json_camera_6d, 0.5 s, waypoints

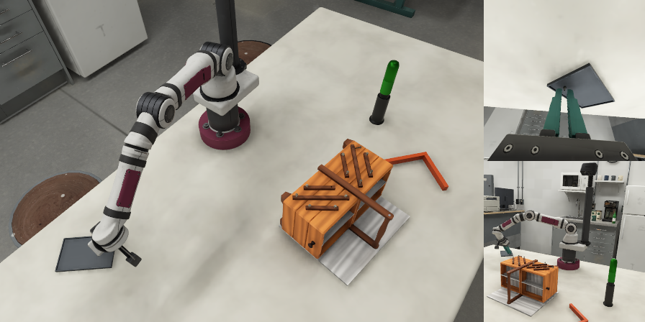R -369 215 1006, -38 25 89, -64 62 -45, 10. Camera 921, -6 -63 -78
{"arm": {"position": [-0.369, 0.215, 1.006], "rotation": [0.667, 0.741, 0.078, -0.638, 0.622, -0.453], "gripper": 0.010}}

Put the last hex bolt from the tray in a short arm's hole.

{"arm": {"position": [-0.369, 0.220, 1.014], "rotation": [0.667, 0.741, 0.078, -0.638, 0.622, -0.454], "gripper": 0.006}}
